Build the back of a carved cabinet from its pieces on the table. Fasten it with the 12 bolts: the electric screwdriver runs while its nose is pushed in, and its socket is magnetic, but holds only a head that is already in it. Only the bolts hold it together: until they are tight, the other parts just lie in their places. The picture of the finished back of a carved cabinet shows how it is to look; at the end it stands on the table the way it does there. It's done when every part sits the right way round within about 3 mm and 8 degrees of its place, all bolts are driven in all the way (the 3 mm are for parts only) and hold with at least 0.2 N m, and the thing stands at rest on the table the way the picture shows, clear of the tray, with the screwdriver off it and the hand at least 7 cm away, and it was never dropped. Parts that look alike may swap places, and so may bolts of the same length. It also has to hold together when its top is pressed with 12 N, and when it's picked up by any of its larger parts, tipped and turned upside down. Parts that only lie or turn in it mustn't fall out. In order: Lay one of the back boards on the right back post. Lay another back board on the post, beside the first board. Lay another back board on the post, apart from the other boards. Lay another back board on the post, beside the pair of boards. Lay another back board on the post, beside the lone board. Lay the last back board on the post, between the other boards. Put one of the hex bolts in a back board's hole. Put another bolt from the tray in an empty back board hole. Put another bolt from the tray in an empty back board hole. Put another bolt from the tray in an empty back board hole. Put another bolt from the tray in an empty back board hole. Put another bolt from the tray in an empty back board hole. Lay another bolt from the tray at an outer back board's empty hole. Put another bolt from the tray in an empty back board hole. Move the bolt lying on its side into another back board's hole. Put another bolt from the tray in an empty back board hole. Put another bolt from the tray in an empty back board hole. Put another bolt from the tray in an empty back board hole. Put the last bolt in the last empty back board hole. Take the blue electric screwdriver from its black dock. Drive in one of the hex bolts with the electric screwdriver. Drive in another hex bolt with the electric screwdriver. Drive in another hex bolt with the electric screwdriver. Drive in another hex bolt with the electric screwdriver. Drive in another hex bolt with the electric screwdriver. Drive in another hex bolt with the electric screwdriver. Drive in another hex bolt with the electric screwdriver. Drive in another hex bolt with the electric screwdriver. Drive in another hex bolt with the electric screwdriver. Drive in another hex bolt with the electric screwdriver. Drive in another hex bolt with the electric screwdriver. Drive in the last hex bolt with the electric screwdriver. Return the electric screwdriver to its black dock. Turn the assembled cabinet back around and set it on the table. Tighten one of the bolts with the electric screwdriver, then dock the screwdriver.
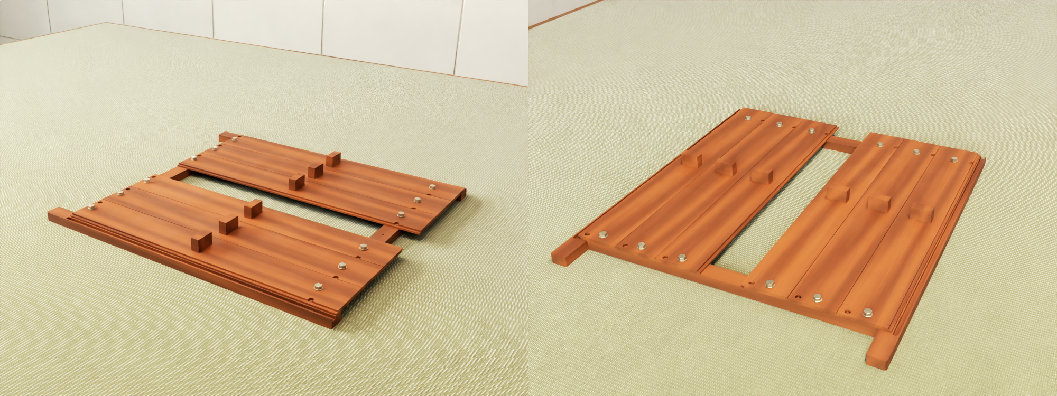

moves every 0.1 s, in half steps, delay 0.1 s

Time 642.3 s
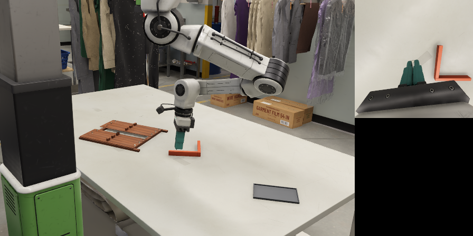C519 R506643590490599498484501599006e578563547

R410500557498456508500e458542629
R410502557499456506500
R410502557499458506500e436534618
R409502559497456505500
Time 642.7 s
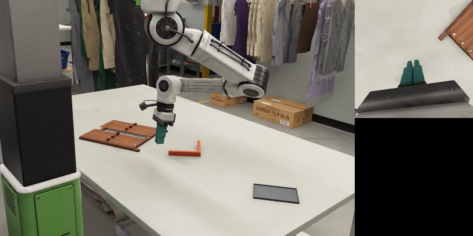C519 R486644602486599492453500588006e570572575

R410500557497456505500e421520608
R410498557497458505500
R411498555498458504500
R412502556498458504500e408502590
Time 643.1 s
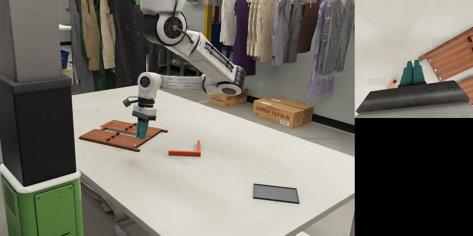C519 R467644615486598485427500568006e553576599

R412504556498460504500
R414504557498460504500
R415506560499458502500e394488565
R413508559499458502500
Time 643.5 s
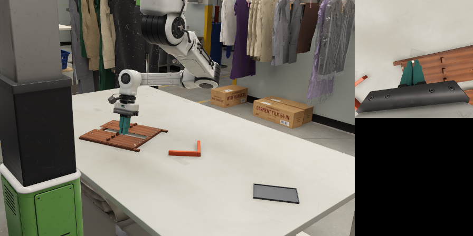C519 R445645628491597478408500539006e526575621

R410510557499458502500
R411510559499458502500
R411508559500458500500
R416510558500458500500
